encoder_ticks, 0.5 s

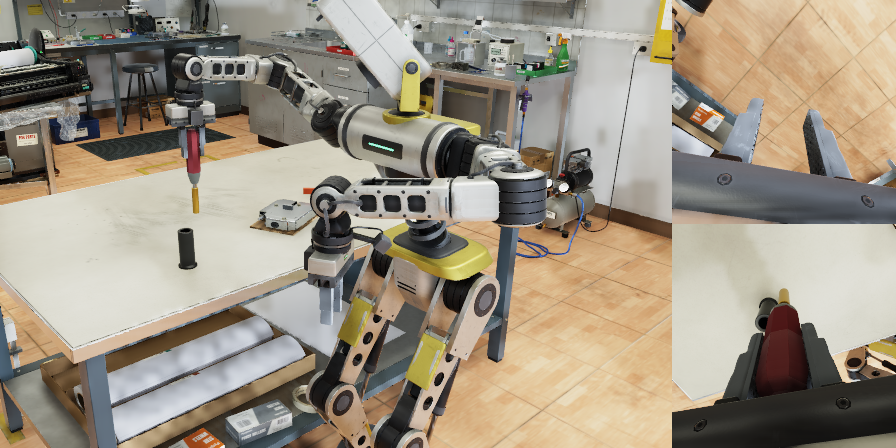R joints 40 110 -29 108 108 -96 -73, 288 -487 280, 1 -1 -100, -99 16 -1, 32. L joints 101 49 -102 109 95 -84 1, 421 195 163, 0 0 -100, 86 52 0, 38. Torso joints 372. Base. Camera 1100 968 730, -62 -70 -37, -75 66 1
2507,3304,1713,3281,3282,951,1218,32,3198,2601,882,3293,3133,1094,2057,38,372,0,0,2048

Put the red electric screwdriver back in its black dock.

2472,3210,1809,3271,3236,883,859,22,3196,2602,881,3293,3131,1096,2057,38,373,0,0,2048
